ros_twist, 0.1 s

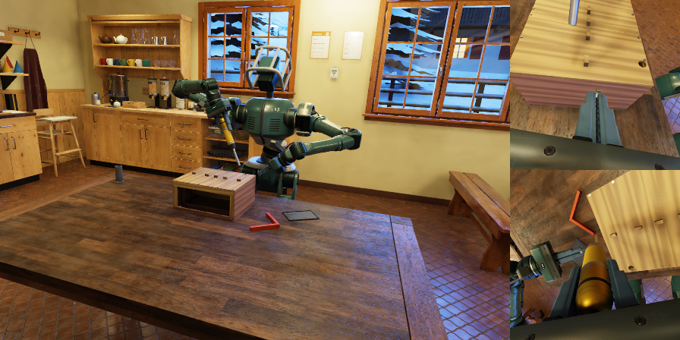R 458 -72 1146, 8 44 -89, -20 -87 -45, 31. L 442 98 962, -13 -79 -60, -99 17 0, 2. Base. Camera 1799 502 1369, -92 -29 -27, -32 95 5

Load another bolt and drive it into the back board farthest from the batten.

right_twist: {linear: {x: -0.093, y: 0.154, z: 0.043}, angular: {x: 0.00, y: 0.00, z: 0.00}}
right_gripper: {position: 0.000}
left_twist: {linear: {x: 0.000, y: 0.000, z: 0.000}, angular: {x: 0.00, y: 0.00, z: 0.00}}
left_gripper: {position: 0.000}
cmd_vel: {linear: {x: 0.000, y: 0.000}, angular: {z: 0.00}}
